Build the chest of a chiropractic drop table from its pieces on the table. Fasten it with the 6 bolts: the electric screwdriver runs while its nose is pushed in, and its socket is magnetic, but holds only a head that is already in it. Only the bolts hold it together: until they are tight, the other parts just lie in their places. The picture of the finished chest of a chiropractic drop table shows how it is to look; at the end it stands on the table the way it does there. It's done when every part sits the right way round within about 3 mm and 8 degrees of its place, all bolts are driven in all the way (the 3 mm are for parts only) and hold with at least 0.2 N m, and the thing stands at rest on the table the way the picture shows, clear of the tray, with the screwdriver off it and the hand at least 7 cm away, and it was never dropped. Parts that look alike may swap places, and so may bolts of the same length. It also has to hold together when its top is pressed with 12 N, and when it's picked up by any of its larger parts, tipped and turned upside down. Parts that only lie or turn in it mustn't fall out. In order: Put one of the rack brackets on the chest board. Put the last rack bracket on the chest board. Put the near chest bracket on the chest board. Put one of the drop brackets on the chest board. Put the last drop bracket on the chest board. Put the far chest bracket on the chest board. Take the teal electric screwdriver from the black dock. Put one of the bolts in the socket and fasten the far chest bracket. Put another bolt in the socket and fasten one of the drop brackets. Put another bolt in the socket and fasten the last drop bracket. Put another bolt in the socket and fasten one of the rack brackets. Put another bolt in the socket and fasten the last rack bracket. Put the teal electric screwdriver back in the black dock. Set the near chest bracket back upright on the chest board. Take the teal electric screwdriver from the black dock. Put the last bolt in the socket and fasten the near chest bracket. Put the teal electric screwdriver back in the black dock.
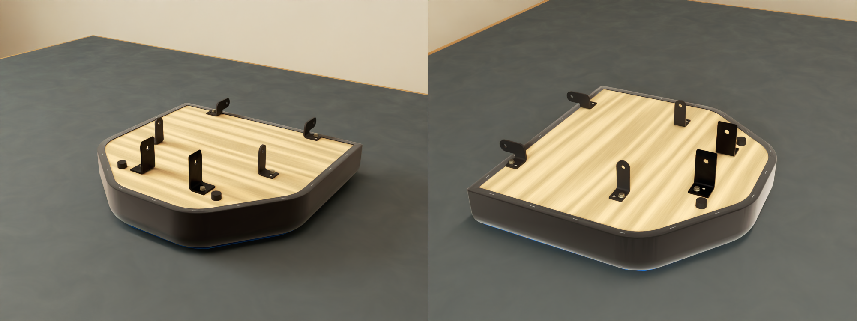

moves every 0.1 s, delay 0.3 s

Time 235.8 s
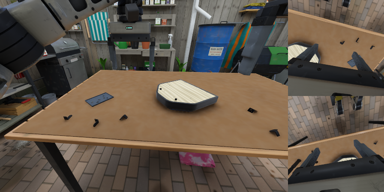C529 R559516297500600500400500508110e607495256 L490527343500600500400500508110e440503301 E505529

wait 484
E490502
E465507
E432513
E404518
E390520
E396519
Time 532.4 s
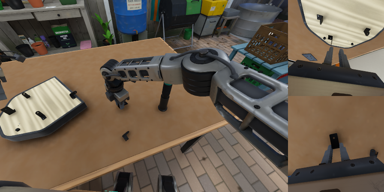C550 R469614330496600500572503430023e534537300 L366583318483592464580492440018e375533266 E504550

R505480491510476511500 L553486501497492485500e503493507
R505481491511475511500 L553486501497492485500
R504479492512475511500 L554486502498492485500
R505482490513476510500 L555488501497492485500
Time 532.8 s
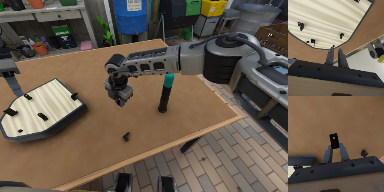C550 R471606327482598507587519454023e548531303 L388578318505592461583474450014e376532269 E504550

R506481491515476510500 L555487502497492485503
R506480490516476509500 L555487502497492485500e503500507
R505481490517477509500 L556487501497491485495
R505481490519478508500 L556488502497491485500
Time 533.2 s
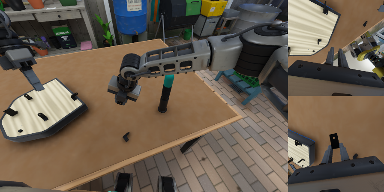C550 R473598323463591516592539494023e564528303 L411573319529586459580455461015e378533272 E504550

R506482490520479508500 L557490503497491484500
R506483490520480507500 L556492503497492484500
R506484490521482507500 L555495503497492485500e505504508
R505484491522483506500 L553498502497492486500
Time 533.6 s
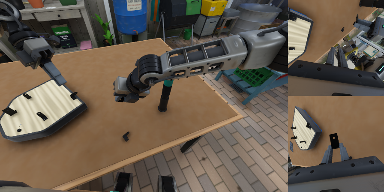C550 R475588319445580524581545537023e576525300 L436566319552576461572436473012e380533275 E504550

R505485492521485505500e521505491 L547502500498494488500
R504487493518487505500 L539506497499495491500
R504492494514490504500 L530508496499497494500
R503494497510494502500 L519508497
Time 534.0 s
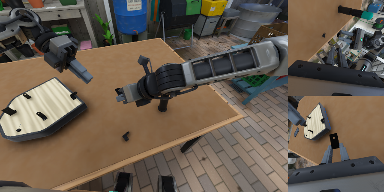C550 R478581315432567530565537567023e585526297 L456564320569562463561423483012e381534278 E504550

R501496499505497501500 L510507498
L504504499
L501501500500499500500
hold
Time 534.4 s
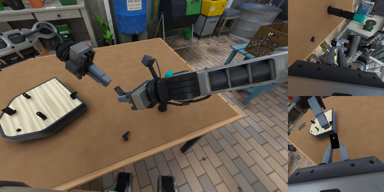C550 R479577313423555533551522583023e591528294 L470567318576555465554417487012e384537281 E504550

hold
hold
hold
R500500500501500500500
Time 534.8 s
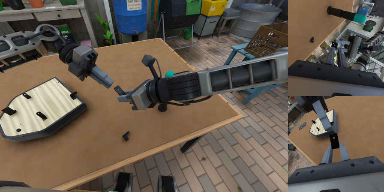C550 R479577313423555532551522583023e591528294 L471568318576555466554417488012e384537281 E504550

hold
hold
hold
hold
hold
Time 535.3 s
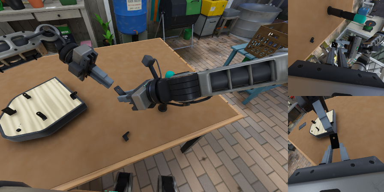C550 R479577313423555533551522583023e591529294 L471567318576555466554417488012e384537281 E504550

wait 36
L502501499
L505503498
L509505496500500499500
L512506494
L512507494
L511507496499499500500
L508505497
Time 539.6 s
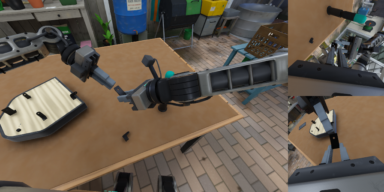C550 R479577313423555533551522583023e591529294 L474569317577554466554416488012e384538281 E504550

L504503498
hold
hold
L500500500500500500488
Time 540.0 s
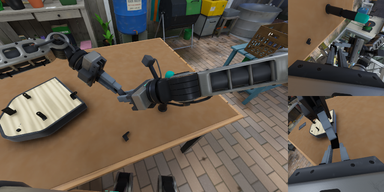C550 R479577313423555533551522583023e591529294 L478571315577554466554416489012e385540282 E504550

hold
hold
hold
hold
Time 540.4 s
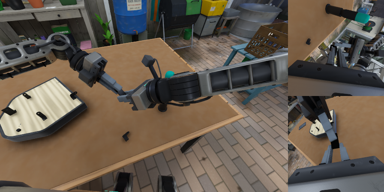C550 R479577313423555533551522583023e591528294 L478572315577554466554416489001e385540282 E504550

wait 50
R500500500500500500514
R500500500500500500508
hold
hold
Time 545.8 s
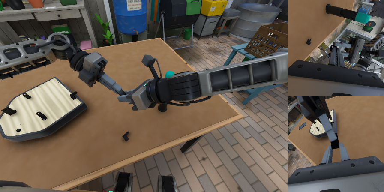C550 R479577313423555533551522583025e592528294 L478572315577554466554417488001e385540282 E504550

R501500500
R502499500
R504497499
R507495497
R511492495 L498498500
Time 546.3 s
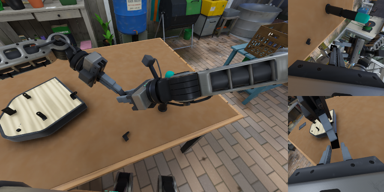C550 R480577313423555533551522583031e592528293 L478572315577554466554416489001e385540282 E504550

R516489494 L495493500498498503500
R518488492 L489485499494496506500
R518488492499500498500e514480488 L481475497490493510500
R514492492497501495500 L474468496487490514500
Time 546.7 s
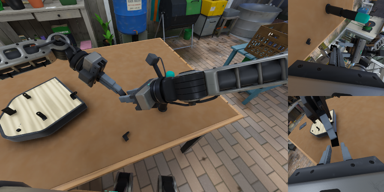C550 R484574311423555533551522583031e597525290 L477571315577554466554417489001e385539282 E504550

R508499493495501493500 L470463496485487517500
R500507494494501490503e483473506 L466464497484485519500
R493514496492502486500 L463467498483483520500
R488520494490502483494 L460474497482480522500
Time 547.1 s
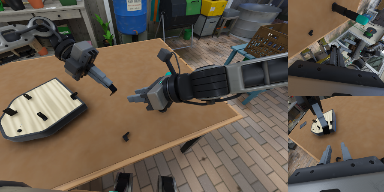C550 R490571308426559532553522582031e600518287 L468561314571562466568427510001e381531278 E504550

R487525492490503481500 L457482496483478523500
R488528490490503480500 L455488496483476524500
R488529489490503480500e447491514 L453492496484475524500
R490530487490503481500 L453496496486474524500
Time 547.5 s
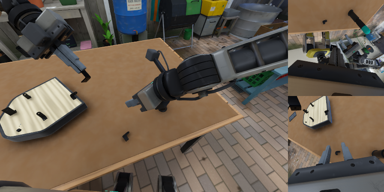C550 R487577305442577525559520578028e583506294 L452547313559574468578458546001e378524273 E504550

R492530484490503481500 L453501497487473524500
R493528484491503483500 L455505498489473523500
R495524486493503486500 L459508498492475521500e495497487
R496522487495502488500 L463510498493476519500e495493486
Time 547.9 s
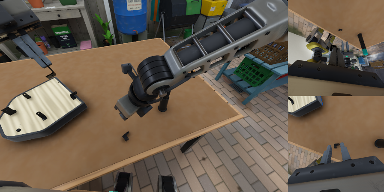C550 R482590300468594513568513572028e561505299 L431543311543585470561498579001e376522267 E504550

R498523488495502489500 L461514498494474520500e495492484
R499524489496502490500 L457519497495472522500e495495482
R499522491497501493500 L456524496497470522500
R500518494498501495500 L456526497499470521500
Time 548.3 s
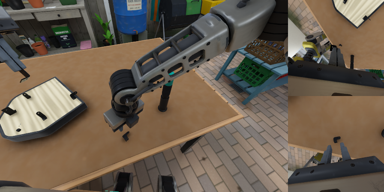C550 R480601294489599504572505569028e546511301 L414548310527592472523522595001e373520261 E504550

R500514498 L457531497500471520500
R500509499 L460535497501473519500
R500504500500500500500 L464539497502475517500
L468542497503478514500
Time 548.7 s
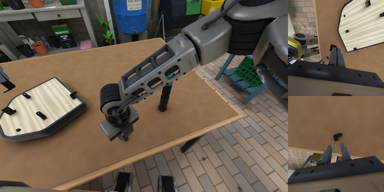C550 R480609290500600500574500567028e540516301 L394558309508597476471525593001e371523253 E504550

L471544497503481512500
L474544497503483511500
L481540498503487509500
L488533499503491506500
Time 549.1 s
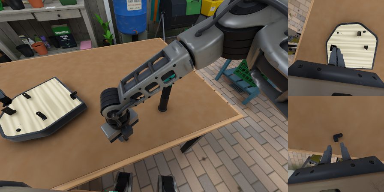C550 R480611290500600500574500567028e540517301 L379575307493598479436511576001e370529247 E504550

L494524500
L498516501501499501500
L500510501
L500505500
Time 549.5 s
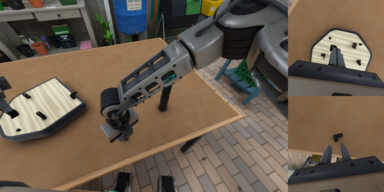C550 R480611290500600500574500567028e540517301 L371592306485597481422501563001e369530246 E504550

L500502500
hold
hold
hold
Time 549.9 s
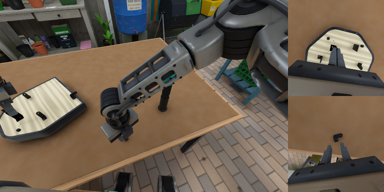C550 R480611290500600500574500567028e540517301 L371596306485597481422500563001e369530246 E504550

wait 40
L499501498
L496503495
L494505493
L492508491
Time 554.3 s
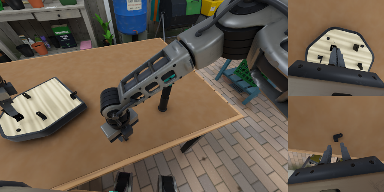C550 R480611290500600500574500567028e540517301 L371596306485597482422500563001e369530246 E504550

L494509493
L497508495
L499506498
L500505500
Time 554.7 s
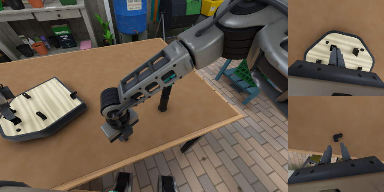C550 R480611290500600500574500567028e540517301 L368599303485597482422500563001e369531243 E504550

L500504500
L500504500
hold
L500501501
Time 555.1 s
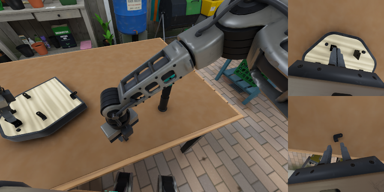C550 R480611290500600500574500567028e540517301 L368601303485597481422500563001e369532243 E504550

L500501500
hold
hold
hold
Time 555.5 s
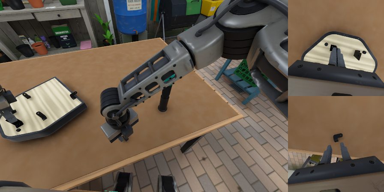C550 R480611290500600500574500567028e540517301 L368602303485597482422500563001e369531243 E504550

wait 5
L500500500499500500500
hold
hold
hold
hold
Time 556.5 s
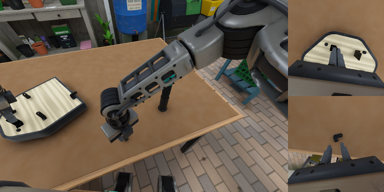C550 R480611290500600500574500567028e540517301 L368602303485597481422500563001e369531243 E504550

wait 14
L500500500500500500514
L500500500500500500507
hold
L499503499
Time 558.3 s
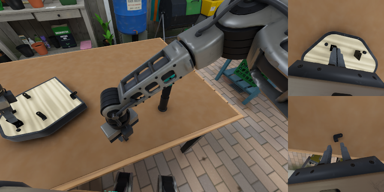C550 R480611290500600500574500567028e540517301 L368602303485597481422500563003e369531244 E504550

L498507498500500500503
L497510497
L498511498500500500513
L499509500
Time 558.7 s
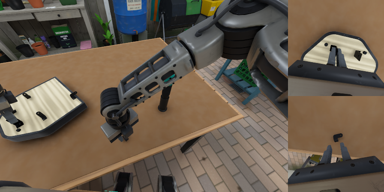C550 R480611290500600500574500567028e540517301 L368604302485597481422500563007e369531243 E504550

L500505501
L500503500
hold
hold
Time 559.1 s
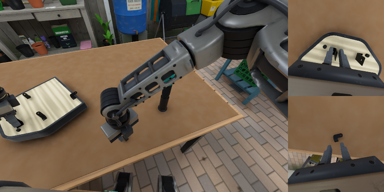C550 R480611290500600500574500567028e540517301 L367607302485597481422500563020e369531244 E504550

hold
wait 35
R500502500
R500505501 L500500500
R500508501 L501494500
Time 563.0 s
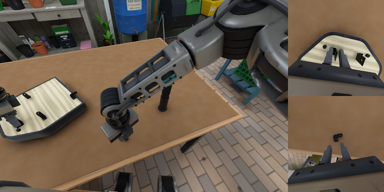C550 R480611290500600500574500567028e540517301 L367607302485597481422500563020e369531244 E504550

R500511500 L502487501
R500513500e501515502 L503481504
R500515501e504522503 L504477506
R500514501e505522503 L504472505
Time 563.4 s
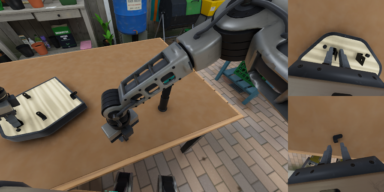C550 R480613291500600500574500567028e539519301 L367605302485597481422500563020e369531243 E504550

R500511500 L504468503e500498499
R499508500 L502471502
R499506500 L500479501
L500486501
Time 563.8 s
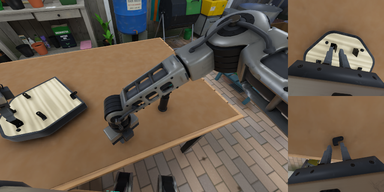C550 R480621291500600499574501567028e541529302 L369596304485597481422500563020e369532243 E504550

hold
hold
R500500500500500500472
hold
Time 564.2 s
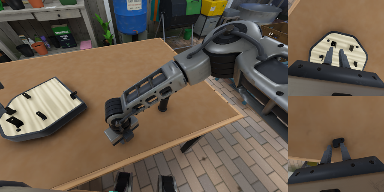C550 R480621291500600500574500567028e540529302 L369586305485597481422500563020e369531243 E504550

hold
hold
hold
hold
